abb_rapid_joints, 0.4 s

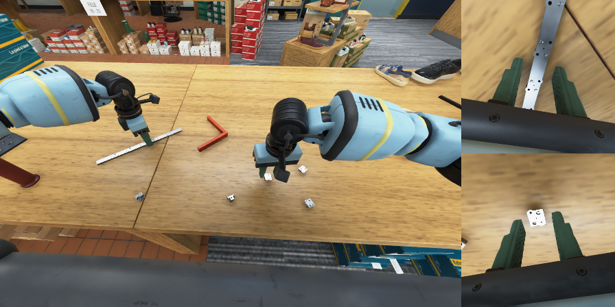R joints 116 31 -92 110 -97 87 -110, 465 -102 798, 0 0 -100, -16 99 0, 34. L joints 124 46 -106 79 -86 76 -22, 599 335 782, 0 1 -100, -82 -58 0, 36. Torso joints 329. Base. Camera 213 4 1221, 60 3 -80, 5 -100 0
T_ROB_R: MoveAbsJ [115.8,31.0,-91.9,109.5,-97.3,87.1,-110.2], vmax, fine, tool0;
T_ROB_R: g_MoveTo 33.6;
T_ROB_L: MoveAbsJ [124.1,45.5,-105.5,78.7,-86.0,76.4,-22.3], vmax, fine, tool0;
T_ROB_L: g_MoveTo 36.4;
Set_torso [328.7];
Set_base [0.0,0.0,0.0];

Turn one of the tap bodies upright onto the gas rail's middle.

T_ROB_L: MoveAbsJ [123.2,45.4,-105.6,78.4,-86.4,75.5,-22.3], vmax, fine, tool0;
Set_base [0.0,0.2,0.0];
